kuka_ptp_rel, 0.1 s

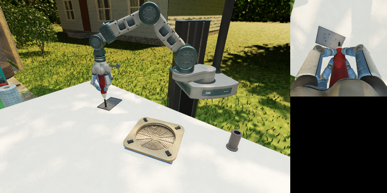R joints 70 33 36 86 3 56 -47, 9 -596 145, -3 -2 -100, 54 -84 0, 27, tips 0 -20 156, 24 0 156, 0 26 156, -23 0 157. Torso joints 585. Base. Camera 879 -498 523, -87 15 -47, 17 98 0

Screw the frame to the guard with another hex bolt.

PTP_REL {A1 0.31, A2 -0.35, A3 1.23, A4 -2.19, A5 0.35, A6 1.12, A7 3.69}
GRIP(12.6)
SET_middle({middle_x 0.0, middle_y 0.0, middle_z -1.0})
